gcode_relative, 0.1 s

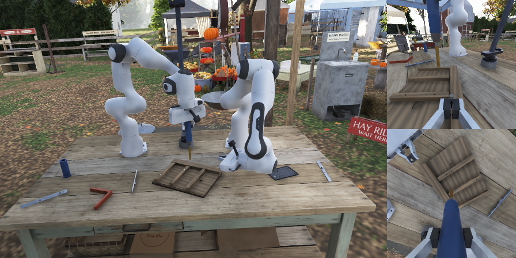R 382 34 298, 1 0 -100, 50 -87 1, 32. L 422 198 124, -49 -87 -5, -87 50 0, 2. Camera 1645 69 798, -93 -1 -38, 1 100 -5

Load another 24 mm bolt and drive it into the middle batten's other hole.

T1 G91 G1 X3.7 Y19.7 Z10.2 A0.0 B0.0 C0.0 S0.2
T2 G91 G1 X0.0 Y0.0 Z0.0 A0.0 B0.0 C0.0 S0.0
